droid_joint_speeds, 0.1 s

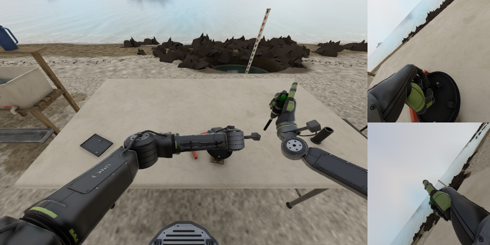R joints 27 72 -47 114 124 48 28, 552 -345 302, 81 54 20, 51 -84 22, 0, tips 68 94 80, 22 47 83, 6 36 71, -12 35 71, -28 43 74. L joints 67 -14 -88 71 25 -90 91, 487 -168 58, 7 1 -100, -99 -12 -7, 1, tips 18 -35 107, 19 -56 108, 7 -44 64, -10 -42 58, -22 -41 52. Torso joints 380. Base. Head 0 45. Camera 104 -4 591, 71 0 -71, 0 -100 0

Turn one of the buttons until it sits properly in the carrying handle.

[0.00, 0.00, 0.00, 0.00, 0.00, 0.00, 0.00, 1.00, 0.000, 0.000, 0.000, 0.000, 0.000, 0.000, 0.000, 0.000, 0.000, 0.000, 0.000, 0.000, 0.000, 0.000, 0.000, -0.01, -0.05, 0.02, -0.07, -0.01, -0.07, 0.06, 1.00, 0.000, 0.000, 0.000, 0.000, 0.000, 0.000, 0.000, 0.000, 0.000, 0.000, 0.000, 0.000, 0.000, 0.000, 0.000, 0.000, 0.000, 0.000, 0.00, 0.00, 0.00]
